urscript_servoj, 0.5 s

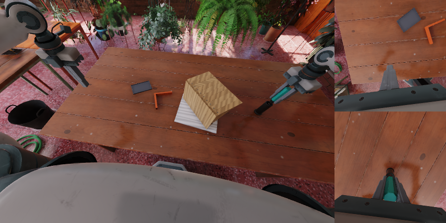R joints 84 66 -88 86 -92 87 -85, 602 -534 141, 0 0 -100, -96 -26 0, 28. L joints 85 79 -71 120 95 -102 44, 455 460 256, 1 0 -100, 4 -100 0, 0. Torso joints 688. Base. Camera 123 10 639, 52 8 -85, 15 -99 0
servoj([1.4645, 1.1557, -1.5281, 1.5051, -1.6114, 1.5105, -1.4881]) # right
rq_move(200) # right
servoj([1.4756, 1.3812, -1.2460, 2.1028, 1.6653, -1.7757, 0.7735]) # left
rq_move(255) # left
set_torso([0.688])
set_base([0.000, 0.000, 0.0000])

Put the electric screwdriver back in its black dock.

servoj([1.4396, 1.1544, -1.5313, 1.5022, -1.6199, 1.4808, -1.4886]) # right
rq_move(255) # right
set_base([0.000, 0.000, -0.0004])
